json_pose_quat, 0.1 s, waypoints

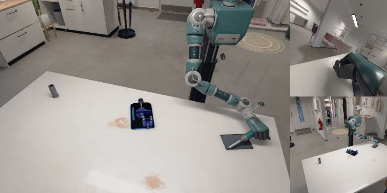R 547 194 19, 45 31 -84, 85 14 51, 0, tips 35 65 102, 21 41 65, 6 37 68, -9 29 68, -20 28 68. Base. Camera 1165 -444 886, -75 -1 -66, -2 100 0
{"arm": {"position": [0.547, 0.194, 0.019], "rotation": [0.085, 0.597, 0.749, 0.274], "gripper": 0.000, "thumb": [0.035, 0.065, 0.102], "index": [0.021, 0.041, 0.065], "middle": [0.006, 0.037, 0.068], "ring": [-0.009, 0.029, 0.068], "little": [-0.020, 0.028, 0.068]}, "base": [0.000, 0.000, 0.000]}

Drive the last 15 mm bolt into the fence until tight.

{"arm": {"position": [0.552, 0.195, 0.024], "rotation": [0.112, 0.599, 0.727, 0.317], "thumb": [0.034, 0.066, 0.101], "index": [0.020, 0.046, 0.054], "middle": [0.005, 0.043, 0.055], "ring": [-0.011, 0.042, 0.050], "little": [-0.021, 0.039, 0.047]}, "base": [0.000, 0.001, 0.000]}
